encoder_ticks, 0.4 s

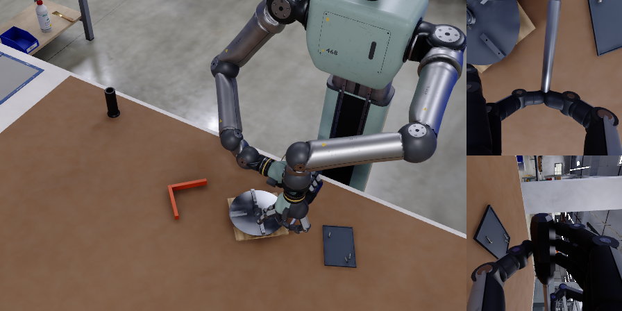R joints 6 36 -41 98 -42 29 14, 382 31 134, 6 100 0, -2 0 100, 23, tips 0 -21 145, 23 20 146, 0 19 146, -23 18 147. L joints 83 11 -97 77 -81 -6 64, 551 31 131, 0 1 -100, 3 100 1, 0, tips 0 8 129, 23 -88 141, 0 -6 131, -23 -85 142. Torso joints 785. Base. Camera 1499 332 1477, -61 -32 -73, -48 88 2
2119,2455,1587,3161,1574,2384,2204,23,0,-21,145,23,20,146,0,19,146,-23,18,147,2990,2177,948,2923,1131,1985,2775,0,0,8,129,23,-88,141,0,-6,131,-23,-85,142,785,0,0,2048

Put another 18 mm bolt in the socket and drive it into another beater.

2121,2455,1588,3160,1575,2383,2205,8,0,6,132,23,5,141,0,5,141,-23,5,142,2990,2174,947,2915,1132,1987,2769,0,0,6,127,23,-96,135,0,-3,129,-23,-91,138,785,0,0,2048
